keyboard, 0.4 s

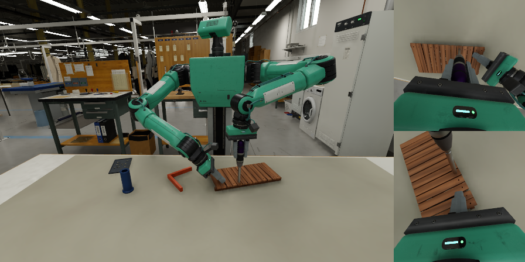R 91 478 707, 67 74 -6, -9 0 -100, 0. L 164 357 703, 0 100 -1, -100 0 -8, 29. Base. Camera 515, -1 33 94, 100 4 0

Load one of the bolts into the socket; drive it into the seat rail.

L> x29
